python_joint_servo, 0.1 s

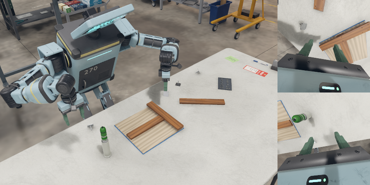R joints 115 61 -71 106 -85 108 -134, 471 -340 283, 0 0 -100, 1 -100 0, 70. L joints 88 56 -57 118 81 -105 103, 442 285 172, 0 0 -100, 74 -67 0, 68. Torso joints 414. Base. Camera 1408 -629 1122, -65 47 -60, 61 79 -4
right.servo_j([2.010, 1.069, -1.236, 1.857, -1.480, 1.880, -2.345])
right.gripper.move(0.070)
left.servo_j([1.532, 0.981, -0.988, 2.056, 1.407, -1.839, 1.806])
left.gripper.move(0.068)
torso.move(0.414)
base.move(0.000, 0.000, 0.000)

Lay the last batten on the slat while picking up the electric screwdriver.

right.servo_j([2.010, 1.069, -1.236, 1.856, -1.479, 1.880, -2.346])
left.servo_j([1.533, 0.980, -0.988, 2.056, 1.407, -1.839, 1.807])
base.move(0.013, 0.033, 0.000)
